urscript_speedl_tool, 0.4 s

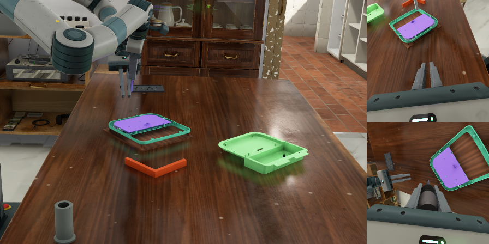R -153 442 1757, -11 87 49, -9 48 -87, 35. L -201 593 1988, 13 72 -68, -99 3 -15, 12. Base. Camera 654, 1 33 94, 100 -4 0

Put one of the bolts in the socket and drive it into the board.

speedl(in_tool([0.002, 0.001, 0.000, 0.00, 0.00, 0.00]), a=5) # right
rq_move(204) # right
speedl(in_tool([0.030, -0.038, 0.049, -0.41, -1.17, 0.99]), a=5) # left
rq_move(230) # left
set_base([0.000, 0.000, 0.000])
